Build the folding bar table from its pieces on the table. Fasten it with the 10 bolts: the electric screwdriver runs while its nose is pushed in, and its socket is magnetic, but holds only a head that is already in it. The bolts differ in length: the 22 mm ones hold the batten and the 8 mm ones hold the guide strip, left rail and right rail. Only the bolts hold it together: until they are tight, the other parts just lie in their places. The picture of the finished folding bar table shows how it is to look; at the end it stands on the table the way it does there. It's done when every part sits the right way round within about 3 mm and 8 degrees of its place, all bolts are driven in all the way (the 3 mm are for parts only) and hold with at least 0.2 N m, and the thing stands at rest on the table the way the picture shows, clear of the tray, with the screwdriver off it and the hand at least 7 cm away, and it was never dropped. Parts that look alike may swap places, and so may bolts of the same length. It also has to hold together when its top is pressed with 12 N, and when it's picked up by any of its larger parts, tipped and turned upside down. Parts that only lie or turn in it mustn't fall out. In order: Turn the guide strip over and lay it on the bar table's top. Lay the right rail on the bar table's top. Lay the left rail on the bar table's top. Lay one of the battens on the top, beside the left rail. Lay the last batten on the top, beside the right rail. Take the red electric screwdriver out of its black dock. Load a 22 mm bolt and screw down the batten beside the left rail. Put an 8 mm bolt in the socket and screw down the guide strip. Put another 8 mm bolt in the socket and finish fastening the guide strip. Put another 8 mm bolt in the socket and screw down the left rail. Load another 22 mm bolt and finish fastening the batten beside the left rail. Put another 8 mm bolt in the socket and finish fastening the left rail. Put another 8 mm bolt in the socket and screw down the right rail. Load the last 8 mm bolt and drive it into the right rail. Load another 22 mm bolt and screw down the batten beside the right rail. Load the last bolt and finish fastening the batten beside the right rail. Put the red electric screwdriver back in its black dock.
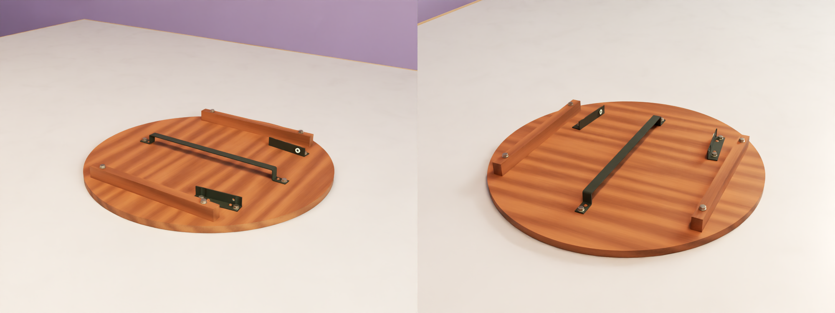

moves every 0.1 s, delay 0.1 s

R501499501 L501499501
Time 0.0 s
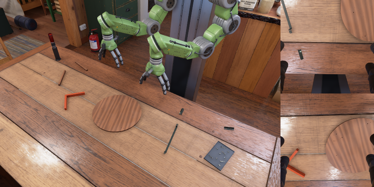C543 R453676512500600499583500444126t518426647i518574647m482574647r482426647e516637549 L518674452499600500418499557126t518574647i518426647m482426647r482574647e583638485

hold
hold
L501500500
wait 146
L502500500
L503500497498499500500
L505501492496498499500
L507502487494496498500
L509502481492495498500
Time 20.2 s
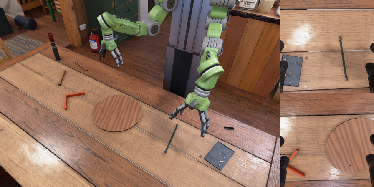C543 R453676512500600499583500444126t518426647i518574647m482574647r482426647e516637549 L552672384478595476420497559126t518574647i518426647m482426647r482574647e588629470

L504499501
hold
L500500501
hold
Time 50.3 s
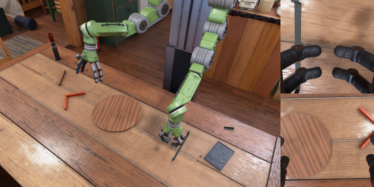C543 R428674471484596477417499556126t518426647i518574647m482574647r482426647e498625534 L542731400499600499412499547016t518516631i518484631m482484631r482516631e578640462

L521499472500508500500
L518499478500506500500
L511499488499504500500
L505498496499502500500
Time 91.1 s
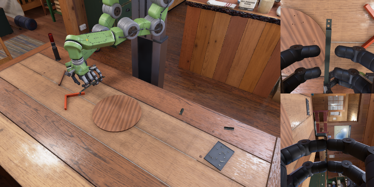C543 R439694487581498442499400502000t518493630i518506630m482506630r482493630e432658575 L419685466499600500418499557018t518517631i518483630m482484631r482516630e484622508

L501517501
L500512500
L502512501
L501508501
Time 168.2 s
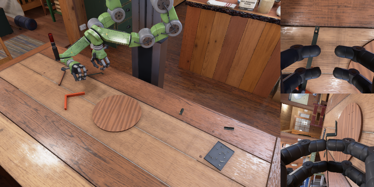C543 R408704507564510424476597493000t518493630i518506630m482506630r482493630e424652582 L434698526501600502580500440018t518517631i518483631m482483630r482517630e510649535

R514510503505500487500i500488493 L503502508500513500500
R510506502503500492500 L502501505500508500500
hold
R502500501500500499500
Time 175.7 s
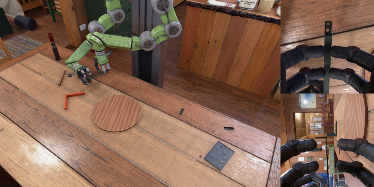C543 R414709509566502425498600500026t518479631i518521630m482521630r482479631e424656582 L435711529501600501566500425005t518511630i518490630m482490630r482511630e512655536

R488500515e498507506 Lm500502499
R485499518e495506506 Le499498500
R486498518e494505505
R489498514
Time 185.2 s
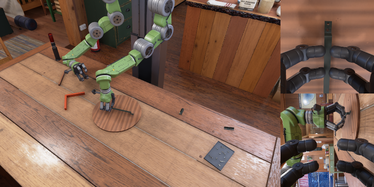C543 R406709519566502425498600500026t518479631i518521630m482521630r482479631e422660585 L450732465499600503528497596004t518510630i518490630m482490630r482510630e505655515

Li500502499
L501499500
hold
hold
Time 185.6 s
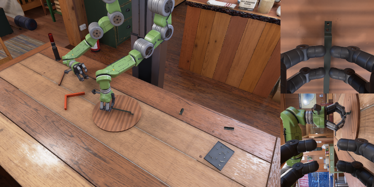C543 R406709519566502425498600500026t518479631i518521630m482521630r482479631e422660585 L450732465499600503528497596004t518510630i518490630m482490630r482510630e505655515

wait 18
Lr500496498
hold
hold
hold
hold
Lm500504497
hold
hold
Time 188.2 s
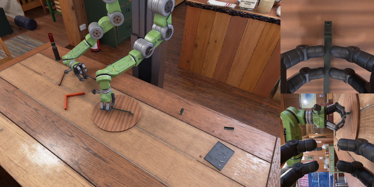C543 R406709519566502425498600500026t518479631i518521630m482521630r482479631e422660585 L450732465499600503528497596004t518511630i518490630m482490630r482510630e505655515

hold
Li500501500
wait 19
L501501500500500501500
L501502500
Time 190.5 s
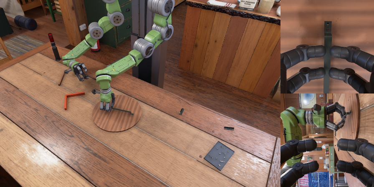C543 R406709519566502425498600500026t518479631i518521630m482521630r482479631e422660585 L450732465499600503528497596004t518510630i518490630m482490630r482510630e505655515

L501502500501500501500
L501502500m500503498
hold
hold
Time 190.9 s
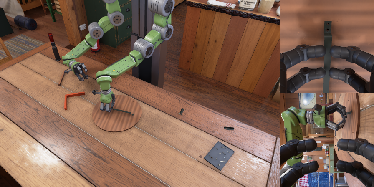C543 R406709519566502425498600500026t518479631i518521630m482521630r482479631e422660585 L450733465498600504528497596004t518510630i518490630m482490630r482510630e505656515

hold
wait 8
Lr500496497
hold
hold
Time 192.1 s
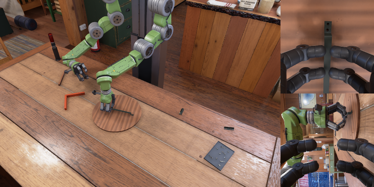C543 R406709519566502425498600500026t518479631i518521630m482521630r482479631e422660585 L450733465498600504528497596004t518510630i518490630m482490630r482510630e505656515

hold
hold
Lr500496498
hold
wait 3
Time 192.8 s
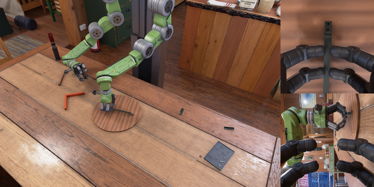C543 R406709519566502425498600500026t518479631i518521630m482521630r482479631e422660585 L450733465498600504528497596004t518510629i518490630m482490630r482510629e505656515

L501500501
L500501501
L500501501
L501501501
Lm500504498
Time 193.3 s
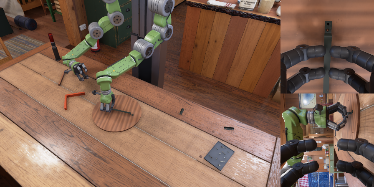C543 R406709519566502425498600500026t518479631i518521630m482521630r482479631e422660585 L450734465498600504528497596004t518510629i518490630m482490630r482510629e505656515

hold
hold
hold
L501500501
hold
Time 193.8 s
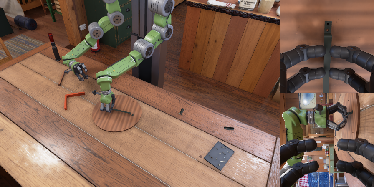C543 R406709519566502425498600500026t518479631i518521630m482521630r482479631e422660585 L450734465498600504528497596004t518510629i518490630m482490630r482510629e505656515

hold
L500500501
hold
L500500500
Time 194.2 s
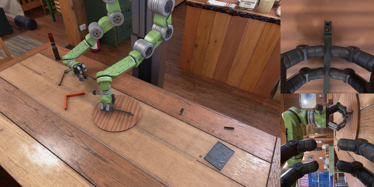C543 R406709519566502425498600500026t518479631i518521630m482521630r482479631e422660585 L450734465498600504528497596004t518510630i518490630m482490630r482510630e505656515

L501500500
hold
hold
L501500501
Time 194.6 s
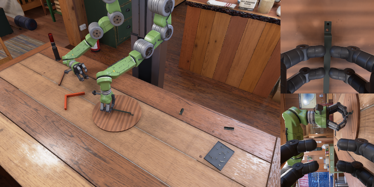C543 R406709519566502425498600500026t518479631i518521630m482521630r482479631e422660585 L450734465498600504528497596004t518510629i518490630m482490630r482510630e505656515

hold
hold
hold
hold
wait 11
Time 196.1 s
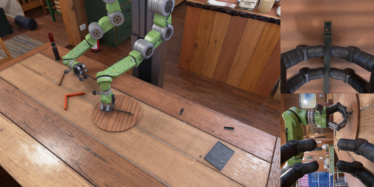C543 R406709519566502425498600500026t518479631i518521630m482521630r482479631e422660585 L450734465498600504528497596004t518510629i518490630m482490630r482510630e505656515

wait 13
Li500502499
hold
hold
hold
hold
hold
hold
hold
hold
hold
Lm500503498
hold
hold
hold
hold
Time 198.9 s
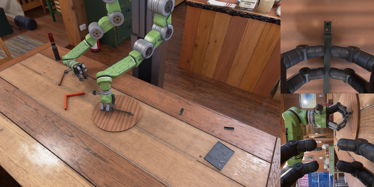C543 R406709519566502425498600500026t518479631i518521630m482521630r482479631e422660585 L450734465498600504528497596004t518510629i518490630m482490629r482510629e505656515

hold
hold
hold
Lm500503499
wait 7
L501499500
hold
hold
hold
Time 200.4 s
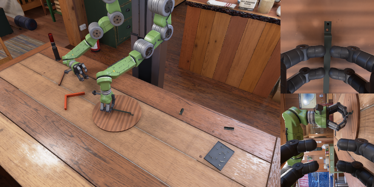C543 R406709519566502425498600500026t518479631i518521630m482521630r482479631e422660585 L450734465498600504528497596004t518510629i518490630m482490630r482510630e505656515

hold
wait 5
Lr500497498
Li500501500m500501500r500499500
Lt500501500i500499500m500499500r500501500
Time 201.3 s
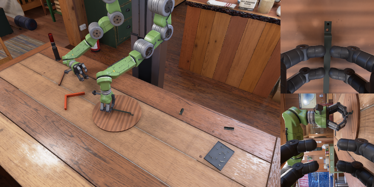C543 R406709519566502425498600500026t518479631i518521630m482521630r482479631e422660585 L450734465498600504528497596004t518510629i518490630m482490630r482510630e505656515

hold
Lt500503500i500497500m500497500r500503500
L501499501
hold
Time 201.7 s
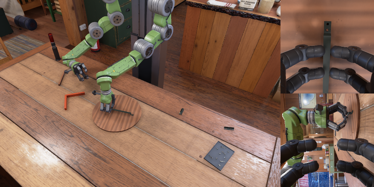C543 R406709519566502425498600500026t518479631i518521630m482521630r482479631e422660585 L450734465498600504528497596008t518512629i518489630m482488630r482512630e505656515

Li500498500m500498500
hold
hold
hold
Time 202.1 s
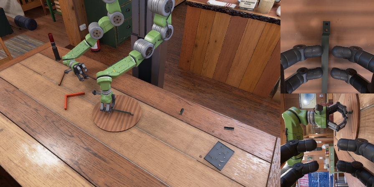C543 R406709519566502425498600500026t518479631i518521630m482521630r482479631e422660585 L450734465498600504528497596011t518513629i518486630m482486630r482513630e505656515

Li500499500
Lt500501501r500501501
Lm500500501
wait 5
Lt500505500i500496500m500495500r500505500
Lt500508500i500493500m500492500r500508500
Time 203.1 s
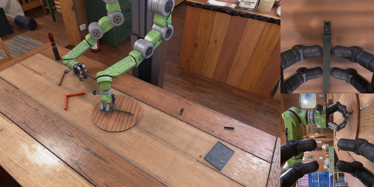C543 R406709519566502425498600500026t518479631i518521630m482521630r482479631e422660585 L450734465498600504528497596014t518515630i518485630m482485631r482515631e505656515

Li500493500
hold
hold
hold
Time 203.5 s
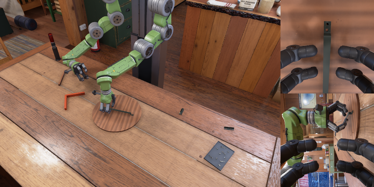C543 R406709519566502425498600500026t518479631i518521630m482521630r482479631e422660585 L450734465498600504528497596028t518522630i518478630m482478631r482522631e505656515

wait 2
L501499500
L501497500
L501493500
L501489501
L500483501
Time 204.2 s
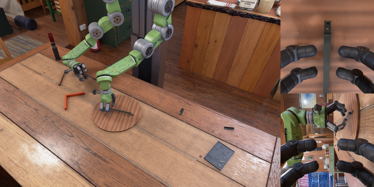C543 R406709519566502425498600500026t518479631i518521630m482521630r482479631e422660585 L450732465498600504528497596028t518522630i518478630m482478631r482522631e506655515

L500476501
L501472500
L501470500
L501473500
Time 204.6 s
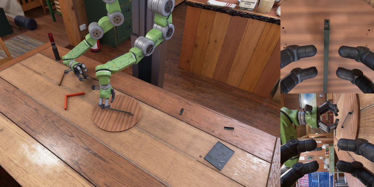C543 R406709519566502425498600500026t518479631i518521630m482521630r482479631e422660585 L450721465497600504528497596028t518522630i518478630m482478631r482522631e507651516

L500480500
L500488500
hold
hold
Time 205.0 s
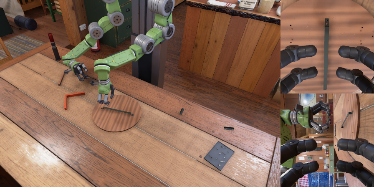C543 R406709519566502425498600500026t518479631i518521630m482521630r482479631e422660585 L449715465498600504528497596028t518522630i518478630m482478631r482522631e506649516

hold
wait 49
L504499499t500506500i500494500m500494500r500506500
L507498496499500499500t500511502i500489502m500489502r500512502
L513497490498500497500t500513507i500484509m500484509r500516509
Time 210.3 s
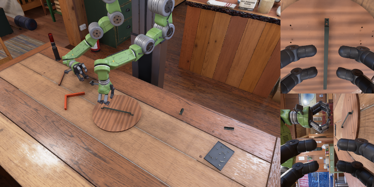C543 R406709519566502425498600500026t518479631i518521630m482521630r482479631e422660585 L450715465498600504528497596031t518523630i518477631m482477631r482523631e506649516

L519497484497501495500t500515514i500486514m500486514r500514514
L526496477496502492500t500516513i500483512m500483512r500517512
L532495472495503491500t500517508i500482507m500482507r500518507
L537494469495503489500t500517503i500482503m500481503r500519503e501503491
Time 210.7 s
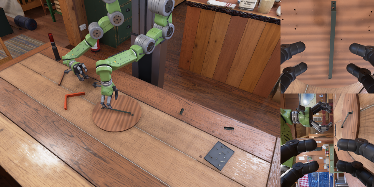C543 R406709519566502425498600500026t518479631i518521630m482521630r482479631e422660585 L457714458504600500529498596070t518543644i518457644m482457644r482543644e507649514

L540493469495503489500t500519501i500482501m500482501r500518501
L542491470496504488500t500514500i500487500m500487500r500513500
L543490471497505488500
L544491474499505488500
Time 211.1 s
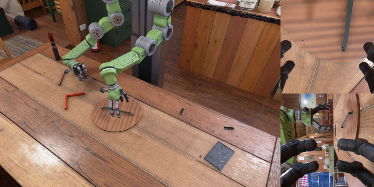C543 R406709519566502425498600500026t518479631i518521630m482521630r482479631e422661585 L475711444521597493534499594117t518567647i518434647m482434647r482566647e509649509

L545490474500506489500
L546489476503507489500
L547489478505509490500
L549491480508512491500
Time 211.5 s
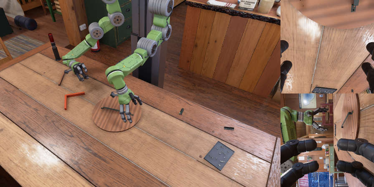C543 R406709519566502425498600500026t518479631i518521630m482521630r482479631e422661585 L492708434533594492541493591119t518568647i518433647m482433647r482568647e510649506

L549493482511514493500
L548496485514517496500
L546499487516520500500
L542502490518522503500
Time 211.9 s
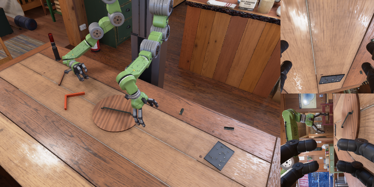C543 R406709519566502425498600500026t518479631i518521630m482521630r482479631e422661585 L512705426541591499557475578119t518568647i518433647m482433647r482568647e514648500

L538505494519524507500
L533507497519525510500
L528508499518526513500
L523508501516526516500
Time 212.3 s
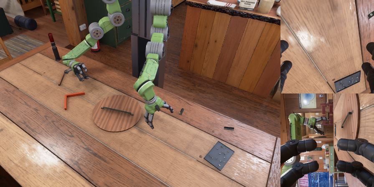C543 R406709519566502425498600500026t518479631i518521630m482521630r482479631e422661585 L529708423532594512584466542119t518568647i518433647m482433647r482568647e523647492

L520509502514526518500
L517509503512526520500
L517508504510526521500
L518508506508525522500
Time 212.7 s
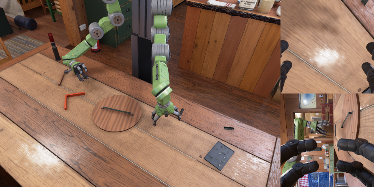C543 R406709519566502425498600500026t518479631i518521630m482521630r482479631e422661585 L536712424513597523599487501119t518568647i518433647m482432647r482568647e530647488

L519508508507525523500
L522508512506524522500
L526508517505522521500
L531509522506519518500
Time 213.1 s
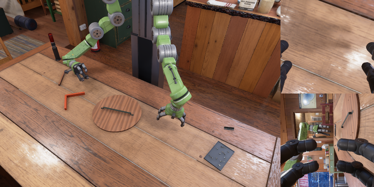C543 R406709519566502425498600500026t518479631i518521630m482521630r482479631e422661585 L543715426494595530594516471119t518568647i518433647m482432647r482568647e537647486

L534508527507516514500e522503497
Re498497499 L536508531509512509500
L537508534510508504500
L537507534511505500500
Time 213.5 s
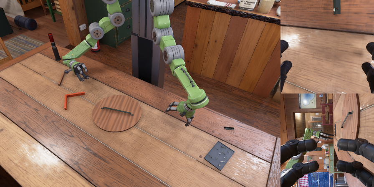C543 R406709519566502425498600500026t518479631i518521630m482521630r482479631e422660585 L556719437482589542579539453119t518568647i518433647m482432647r482568647e546648485

L535506536512504497500
L532503532511503495500
L526502527510501495500
L519501520507500496500
